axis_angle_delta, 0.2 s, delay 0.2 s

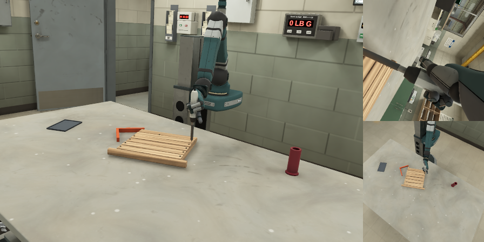R 249 -585 160, -28 -90 -34, 94 -33 10, 0, tips 65 96 79, 22 32 68, 4 34 59. Base. Camera 977 -1580 501, -57 77 -29, 79 60 6

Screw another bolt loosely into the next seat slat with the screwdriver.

position: 0.1 0.1 -0.3; rotation: -0.37 0.43 0.82 0.3; thumb: -0.1 0.0 0.1; index: 0.1 0.2 -0.5; middle: 0.0 0.5 -0.4
